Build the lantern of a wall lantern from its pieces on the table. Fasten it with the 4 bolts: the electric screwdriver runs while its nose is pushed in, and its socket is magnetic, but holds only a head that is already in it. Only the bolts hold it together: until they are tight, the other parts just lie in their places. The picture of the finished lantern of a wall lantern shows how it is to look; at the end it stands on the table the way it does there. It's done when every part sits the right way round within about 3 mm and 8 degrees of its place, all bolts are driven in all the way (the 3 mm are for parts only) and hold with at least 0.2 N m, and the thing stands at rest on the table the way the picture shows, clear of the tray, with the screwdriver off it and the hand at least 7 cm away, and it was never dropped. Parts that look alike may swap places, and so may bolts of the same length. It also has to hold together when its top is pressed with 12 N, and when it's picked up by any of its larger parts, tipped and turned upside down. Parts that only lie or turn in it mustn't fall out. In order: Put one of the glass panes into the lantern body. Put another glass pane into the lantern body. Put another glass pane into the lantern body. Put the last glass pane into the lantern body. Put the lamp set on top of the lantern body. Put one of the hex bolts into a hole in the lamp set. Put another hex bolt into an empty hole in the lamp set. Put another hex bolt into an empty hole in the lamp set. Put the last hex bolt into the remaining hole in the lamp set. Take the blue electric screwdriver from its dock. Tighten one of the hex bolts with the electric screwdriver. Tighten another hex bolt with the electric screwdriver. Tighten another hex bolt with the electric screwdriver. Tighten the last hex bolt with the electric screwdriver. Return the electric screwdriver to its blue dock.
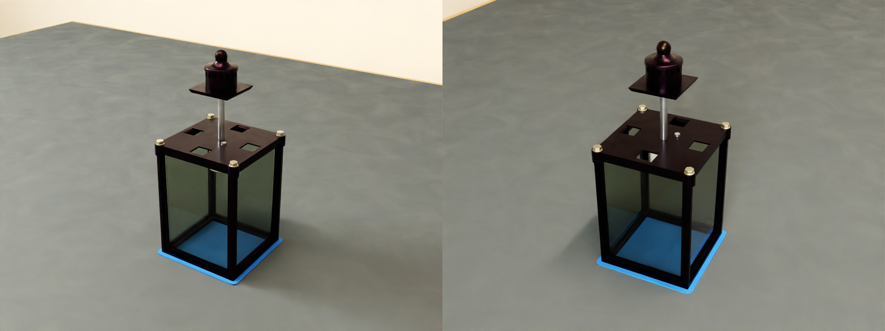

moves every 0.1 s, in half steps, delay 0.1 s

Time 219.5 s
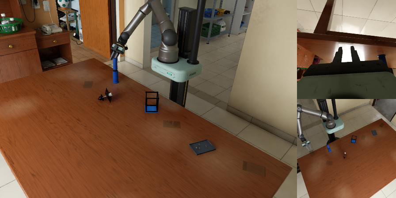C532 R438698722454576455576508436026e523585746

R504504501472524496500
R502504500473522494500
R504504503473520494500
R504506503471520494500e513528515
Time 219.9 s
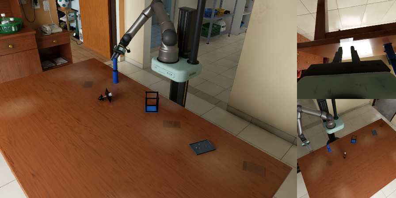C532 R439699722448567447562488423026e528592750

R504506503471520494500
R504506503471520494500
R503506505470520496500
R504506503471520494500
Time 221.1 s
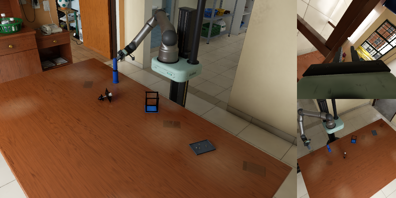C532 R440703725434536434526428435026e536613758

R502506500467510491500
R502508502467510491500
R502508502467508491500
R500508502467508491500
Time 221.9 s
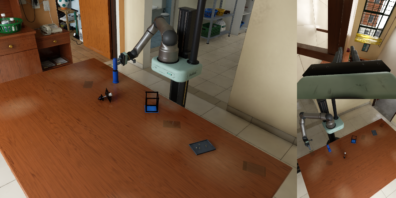C532 R440707725428510431505402480026e535627759

R493510492467504491500
R488510489471502492500
R483508484481500494500
R481504482490500498500
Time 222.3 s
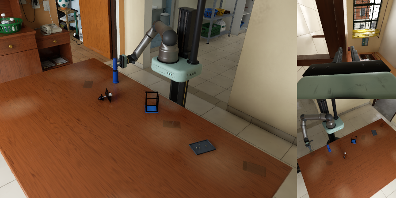C532 R438708723428502431500400498026e532634759

R479500481
R483498484
R491498492
hold
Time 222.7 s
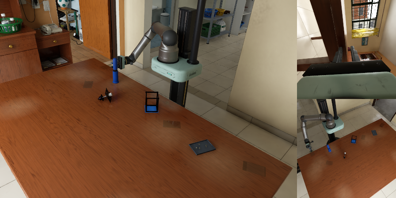C532 R435708720428501431500400499026e530635758

hold
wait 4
R500500500500500498474
hold
hold
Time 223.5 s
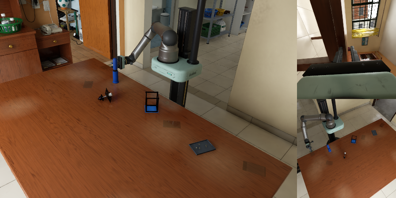C532 R435708720428501431499400499000e530635758

hold
hold
hold
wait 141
R502482500
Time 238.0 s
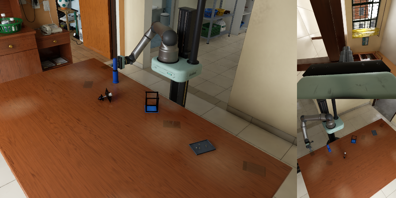C532 R435708720428501431499400499000e530635758

R504460501
R497438495503500495500
R488426487509498486500
R481432475513498476500
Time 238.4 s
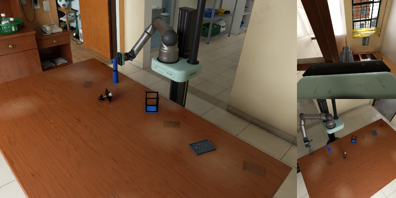C532 R434696719428508431494400496000e531620758

R474446466514498470500
R474456460517496469500
R474458458517496467500
R475456456517498467500
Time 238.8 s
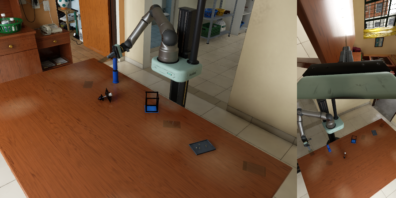C532 R427684709436536433467407482000e523595750

R475454454517498469500
R474454448517500469500
R473456441519500467500
R477458434519500467500
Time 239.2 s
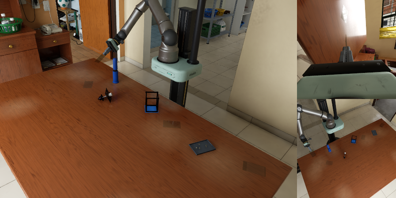C532 R421674697448560439446422469000e511572732

R480462428517502469500
R486464419517504469500
R488464410519504469500
R493468409518504471500
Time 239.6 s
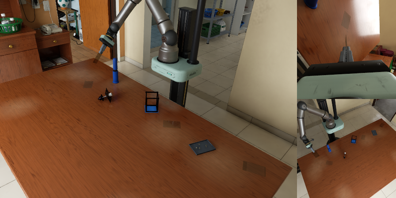C532 R418666678463578450429441462000e503555706

R498474410516504471500
R507476409514506472500
R511476406515506477500
R520478406515506479500
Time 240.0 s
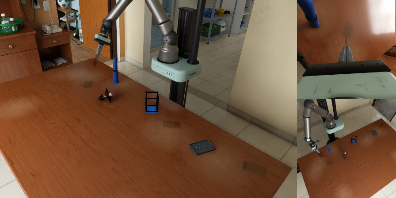C532 R420661660476588459418459459000e501548682

R524482403513506478500
R530484404512506480500
R534486407512508482500
R540488408512508482500
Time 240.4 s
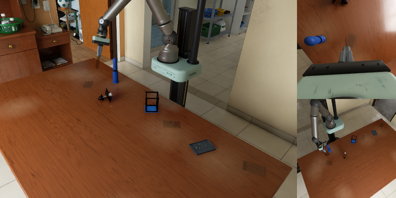C532 R427657637489595470411477461000e503544665

R542490409512506482500
R549490410512506484500
R555490413511508486500
R558492416509508488500
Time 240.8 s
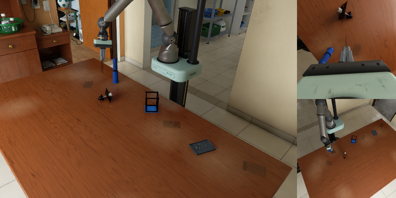C532 R437655619498598478407490464000e507543654

R560494419509506488500
R564494419509506488500e514498470
R568494418509508488500
R571498425509508488500
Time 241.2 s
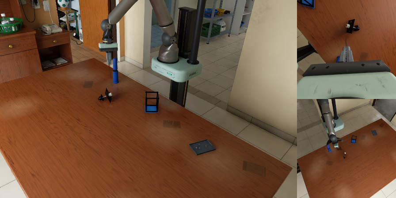C532 R451654601506599485405501469000e511542646

R572500429508508489500
R575502434508508491500
R579500437508508491500
R581500437508508491500
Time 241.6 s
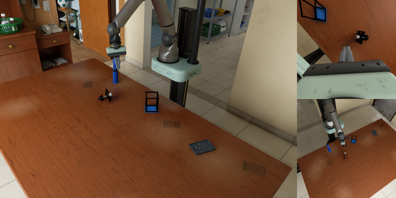C532 R470654584513599492404511476000e516542639

R582502440508508491500
R585504444508508491500
R589502447506510493500
R590504449506510493500
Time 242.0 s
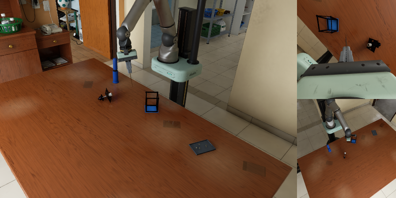C532 R490655572518598496403517484000e520543633

R590508451507512495500
R589510455507514495500
R586510461505514495500e514504481
R570510470503510496500
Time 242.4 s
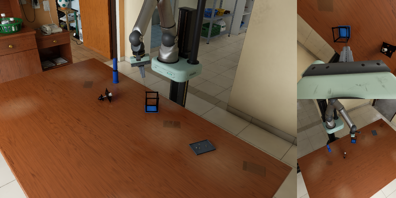C532 R509657563521598499402521494000e525543628

R548508477502508498500
R528504485
R509500496
hold
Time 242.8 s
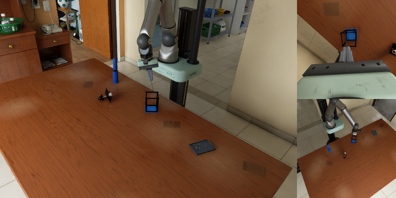C532 R514658561522598499402522497000e526544626

hold
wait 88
R500506500
R502522502500500498500
R505536505
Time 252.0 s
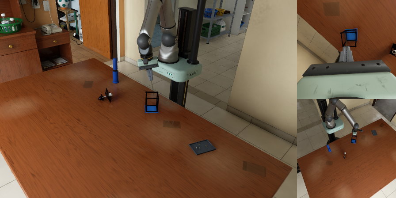C532 R514659561522598499402522497000e525545625

R509544504
R512546502
R512552501
R512554501
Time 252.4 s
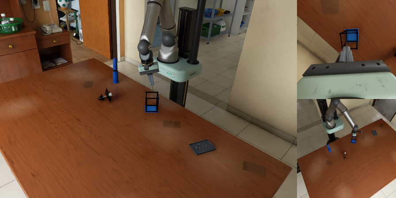C532 R516671561523597500403523497000e523548620

R513554499
R511550498
R508542500
R508532500
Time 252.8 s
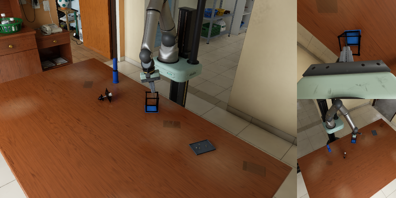C532 R519682561523597500403523497000e521553613

R506526501
R506520501
hold
hold
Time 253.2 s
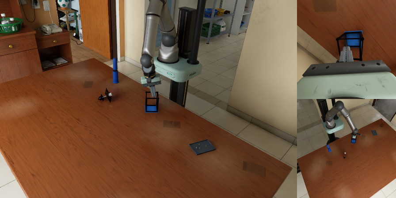C532 R520686561523597499403523497000e520555611

hold
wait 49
R500502500
R498504500
R498506500
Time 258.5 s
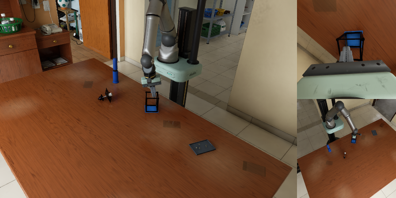C532 R520686561523597499403523497000e520555611

R500508500
R500510500
R500500500
hold
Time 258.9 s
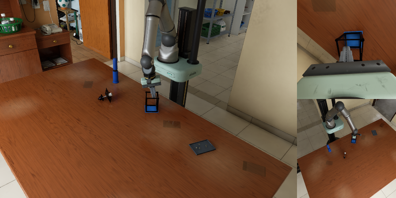C532 R519687561523597499403523497000e520555610

hold
hold
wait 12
R504500501
R506500501
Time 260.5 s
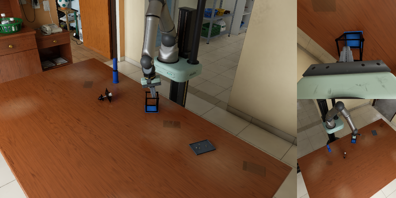C532 R520687561523597499403523497000e520555610

R506500501
hold
R502502500
R502504500
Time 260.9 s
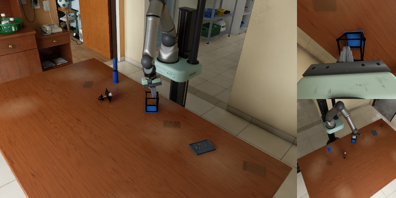C532 R521687561522597499403522497000e520555610

R502504500
R500504500
hold
hold
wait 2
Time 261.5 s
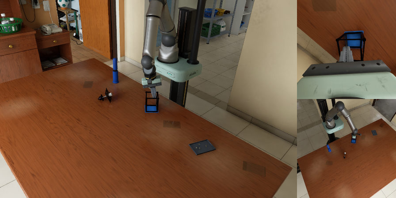C532 R521688561522597499403522497000e520555610

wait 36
R502500500
hold
R500498498
hold
hold
hold
hold
hold
hold
hold
hold
hold
hold
hold
hold
hold
hold
hold
hold
hold
hold
hold
hold
hold
hold
R502500500500500500514
